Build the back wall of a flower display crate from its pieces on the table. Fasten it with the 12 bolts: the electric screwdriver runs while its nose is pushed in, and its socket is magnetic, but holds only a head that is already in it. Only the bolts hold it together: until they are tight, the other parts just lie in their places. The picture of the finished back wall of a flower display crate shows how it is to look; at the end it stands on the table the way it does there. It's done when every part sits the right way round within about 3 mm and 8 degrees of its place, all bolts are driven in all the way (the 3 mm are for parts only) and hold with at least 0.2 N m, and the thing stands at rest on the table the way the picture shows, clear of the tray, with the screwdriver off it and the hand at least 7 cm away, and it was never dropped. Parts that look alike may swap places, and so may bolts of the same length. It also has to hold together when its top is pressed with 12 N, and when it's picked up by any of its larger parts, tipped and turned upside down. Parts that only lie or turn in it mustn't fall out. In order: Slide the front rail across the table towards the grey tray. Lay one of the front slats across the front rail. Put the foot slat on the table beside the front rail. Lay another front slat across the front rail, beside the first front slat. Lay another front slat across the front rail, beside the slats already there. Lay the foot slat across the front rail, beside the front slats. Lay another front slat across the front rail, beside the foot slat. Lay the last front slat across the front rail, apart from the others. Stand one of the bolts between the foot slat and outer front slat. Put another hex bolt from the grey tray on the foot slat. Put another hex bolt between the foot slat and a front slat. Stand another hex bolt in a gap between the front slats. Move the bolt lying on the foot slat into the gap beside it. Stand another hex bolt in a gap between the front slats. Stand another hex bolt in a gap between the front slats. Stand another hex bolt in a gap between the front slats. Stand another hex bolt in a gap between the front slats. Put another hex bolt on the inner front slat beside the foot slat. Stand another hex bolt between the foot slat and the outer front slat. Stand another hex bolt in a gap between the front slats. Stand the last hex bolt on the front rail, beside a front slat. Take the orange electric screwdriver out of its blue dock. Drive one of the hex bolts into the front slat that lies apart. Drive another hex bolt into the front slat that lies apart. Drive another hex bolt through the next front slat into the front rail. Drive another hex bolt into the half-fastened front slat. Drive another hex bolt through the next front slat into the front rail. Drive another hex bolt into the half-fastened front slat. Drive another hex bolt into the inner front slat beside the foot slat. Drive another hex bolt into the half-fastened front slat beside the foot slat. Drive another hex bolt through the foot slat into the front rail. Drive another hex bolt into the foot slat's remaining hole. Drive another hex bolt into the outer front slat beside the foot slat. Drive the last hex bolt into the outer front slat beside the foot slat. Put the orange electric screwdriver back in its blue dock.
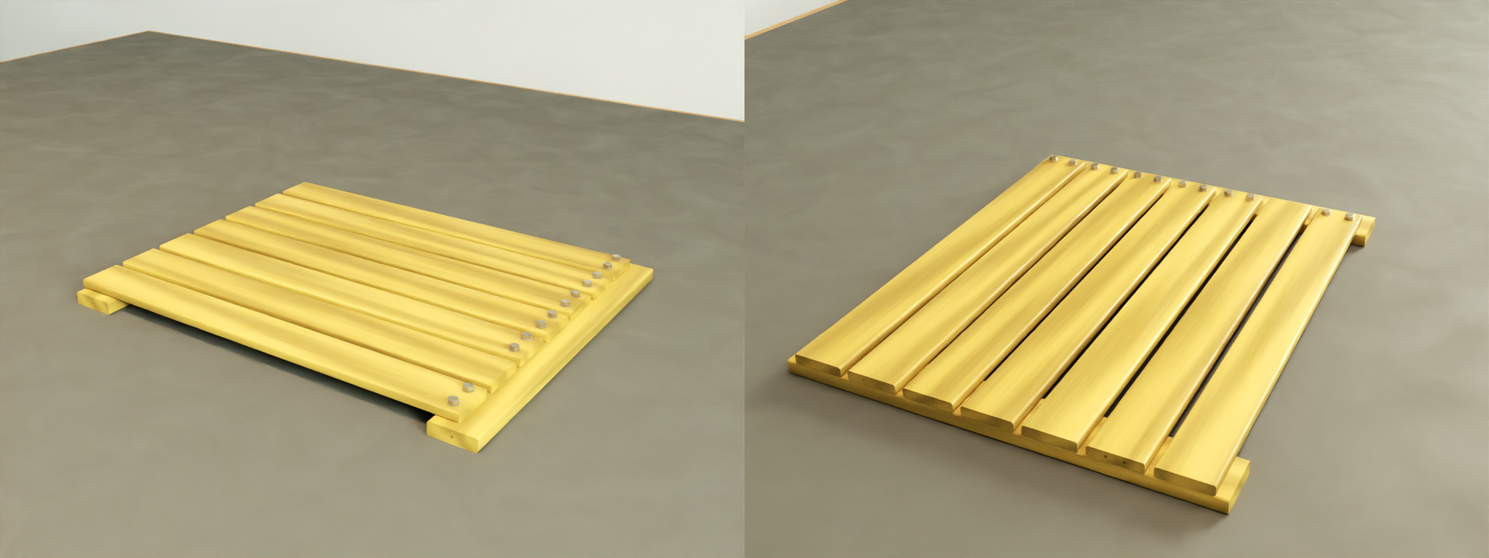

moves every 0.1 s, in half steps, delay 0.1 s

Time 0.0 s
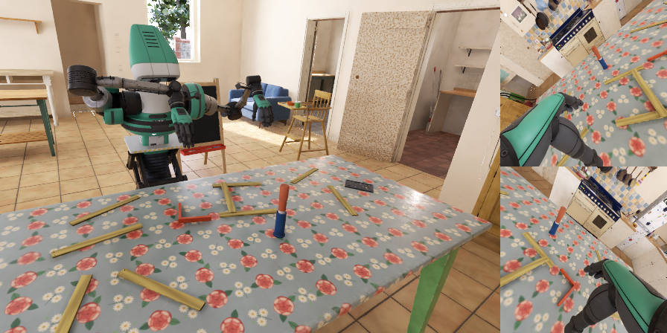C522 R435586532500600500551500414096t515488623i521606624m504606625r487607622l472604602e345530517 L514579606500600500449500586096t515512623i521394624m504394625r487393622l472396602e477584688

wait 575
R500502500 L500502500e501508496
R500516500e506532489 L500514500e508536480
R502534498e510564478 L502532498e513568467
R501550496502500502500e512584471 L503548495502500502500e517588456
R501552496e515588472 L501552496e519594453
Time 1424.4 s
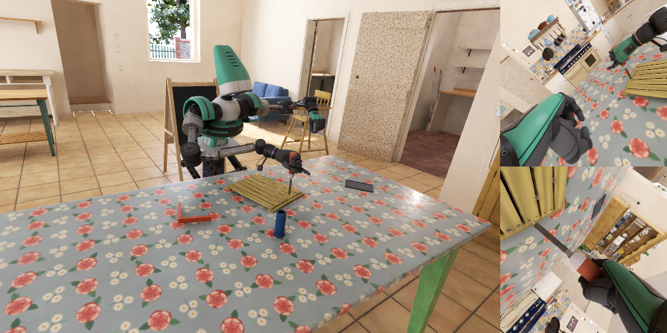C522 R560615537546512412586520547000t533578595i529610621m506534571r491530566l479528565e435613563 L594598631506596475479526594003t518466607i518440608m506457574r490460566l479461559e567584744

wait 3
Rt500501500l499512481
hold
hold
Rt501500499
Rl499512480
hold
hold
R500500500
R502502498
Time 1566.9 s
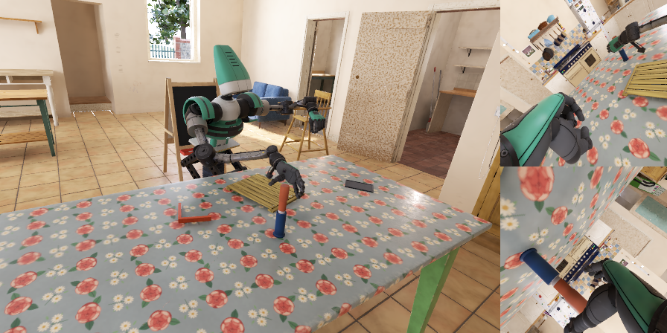C522 R539618493470516406593525474096t516487623i521606624m504606625r487607622l473601604e452616569 L594598631506596474479526594003t518466607i518440608m506457574r490460566l479461559e567584744

hold
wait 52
R498498502502500500500
R495496507505500497500
R492494512509500494500
R487490517515498493500
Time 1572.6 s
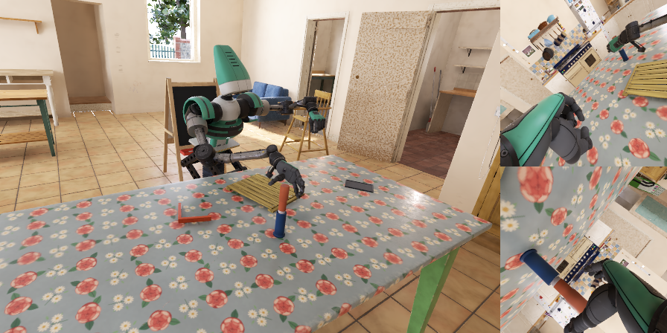C522 R538617493470518406594524475096t515487623i521606624m504606625r487607622l472603603e452616569 L594598631506596474479526594003t518466607i518440608m506457574r490460566l479461559e567584744

R483486526520498490500
R478480533528498486500
R478478539531498483500
R474476542533498483500
R474478542533498483500
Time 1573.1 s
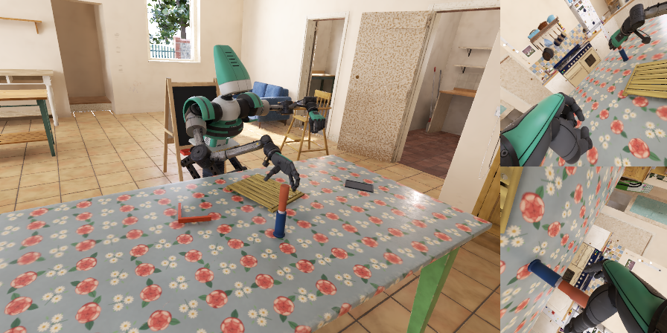C522 R534614501475539411597518481096t515487623i521606624m504606625r487607622l472603603e447617568 L594598631506596474479526594003t518466607i518440608m506457574r490460566l479461559e567584744

R476478542533498483500e483500495
R476478542533498483500
R476478542533498483500
R474480542533498483500
R472480541535498482500
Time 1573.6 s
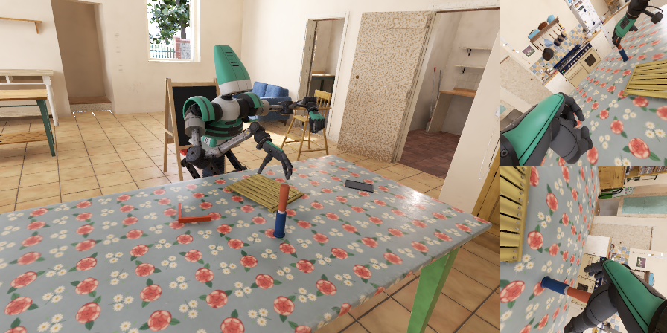C522 R528610513486567427599507488096t515487623i521606624m504606625r487607622l472603603e442618567 L594598631506596474479526594003t518466607i518440608m506457574r490460566l479461559e567584744

R471480539536498484500
R473480538534498485500
R476480540533498483500
R476482542535500482500
R476482542535498482500
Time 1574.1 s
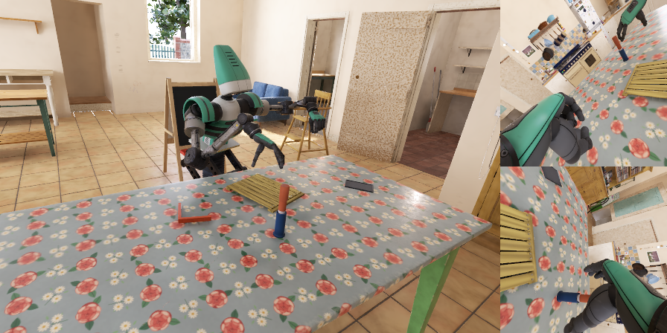C522 R521605525501587451599494491096t515487623i521606624m504606625r487607622l472603603e439621568 L594598631506596474479526594003t518466607i518440608m506457574r490460566l479461559e567584744

R476482540533498483500
R475484538534498485500
R475484538534498485500
R477484537532498485500
R480486533528498486500
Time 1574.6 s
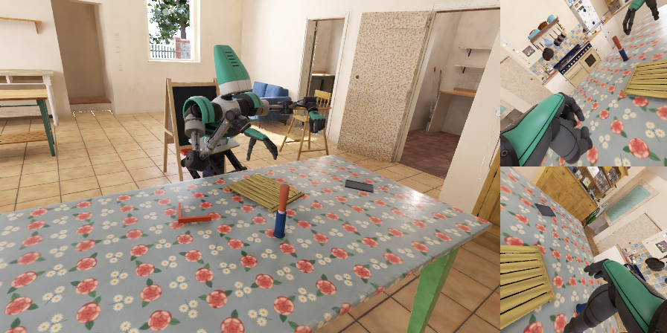C522 R516602536514596476598483490096t515487623i521606624m504606625r487607622l472603603e439625571 L594598631506596474479526594003t518466607i518440608m506457574r490460566l479461559e567584744

R485488526522498489500e493508504
R492492518515498493500e483500497
R494494509509498496500
R497498505
hold
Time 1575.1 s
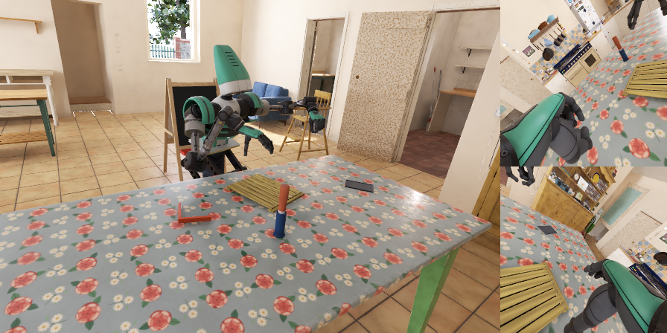C522 R512598544525597496596475487096t515487623i521606624m504606625r487607622l472603603e437626572 L594598631506596474479526594003t518466607i518440608m506457574r490460566l479461559e567584744

hold
hold
hold
hold
hold
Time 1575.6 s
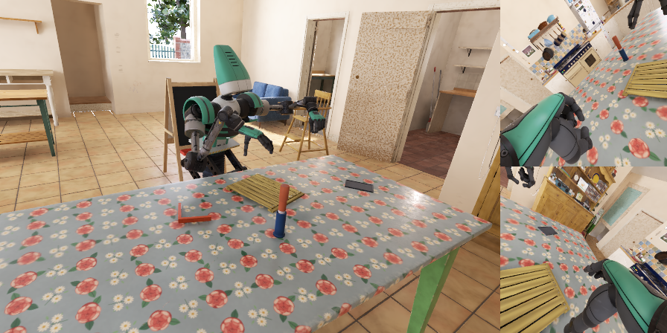C522 R512599544525597497596475487096t515487623i521606624m504606625r487607622l472603603e437627572 L594598631506596474479526594003t518466607i518440608m506457574r490460566l479461559e567584744

hold
hold
hold
hold
hold
